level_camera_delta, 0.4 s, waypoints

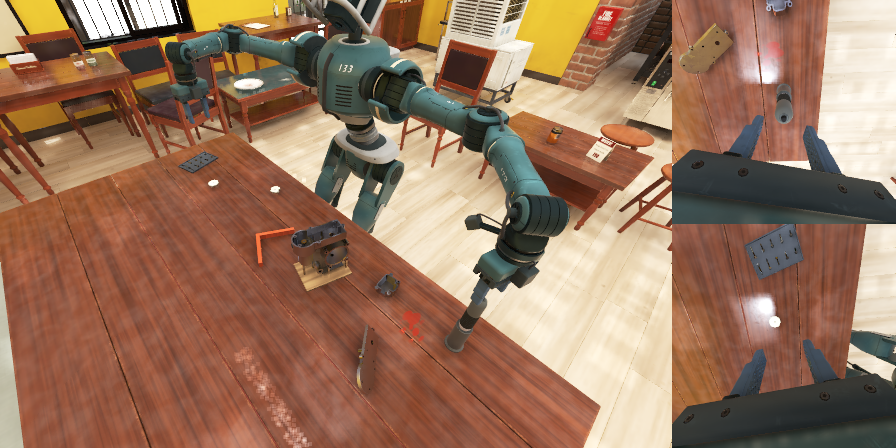R -495 488 1058, 0 100 0, 64 0 76, 52. L 313 520 340, 0 100 0, 89 0 45, 56. Base. Camera 766, 0 70 72, 100 -1 0

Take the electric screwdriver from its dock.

L498548502
